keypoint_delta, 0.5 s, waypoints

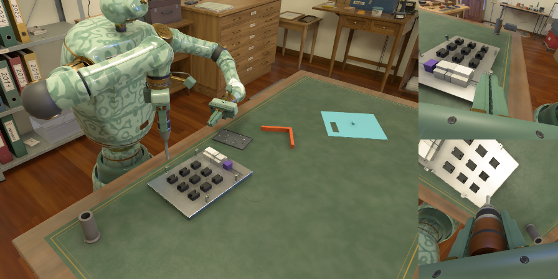R -136 492 799, 0 100 -1, 13 -1 -99, 38. L 3 667 1084, -52 25 -82, -84 4 55, 2. Base. Camera 775, 0 57 82, 100 1 0

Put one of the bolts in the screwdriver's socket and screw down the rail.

R549500601512499492488500511 L496506501505486493498488499
